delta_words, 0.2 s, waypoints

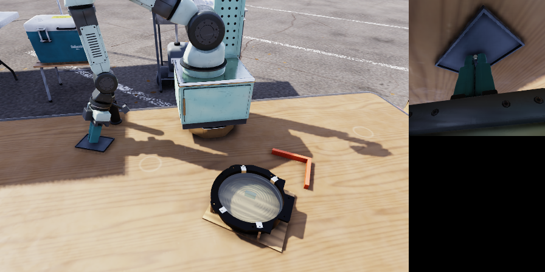R -392 567 697, -32 91 -25, 61 0 -79, 6. Camera 591, 1 62 79, 100 -2 0

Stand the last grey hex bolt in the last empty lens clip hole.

R up 7 near 1 tipaway 5 tipright 6 close 6
